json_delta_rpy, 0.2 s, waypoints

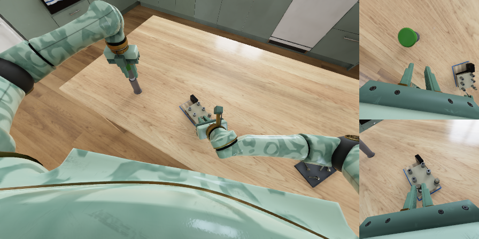R 406 -38 87, 69 32 -65, 44 -90 4, 13. L 510 301 191, 0 0 -100, 19 -98 0, 29. Base. Camera 126 12 601, 45 9 -89, 19 -98 0

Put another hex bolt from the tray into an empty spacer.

{"right": {"position": {"x": 0.4, "y": -0.1, "z": -4.3}, "grip": 0.03}, "left": {"position": {"x": -0.1, "y": -0.2, "z": 0.1}}, "base": {"forward": 0.0, "left": 0.1, "turn_left": 0.0}}
